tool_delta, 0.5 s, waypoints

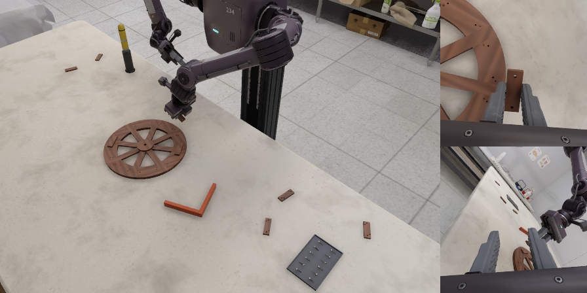R -169 842 1360, 57 2 -82, -44 -83 -33, 35. L -166 885 1074, -19 87 46, 71 -20 67, 19. Base. Camera 1739, -1 70 71, 100 1 0

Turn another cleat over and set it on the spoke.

R543460395515478487500 L487472532517449519481 B500500500
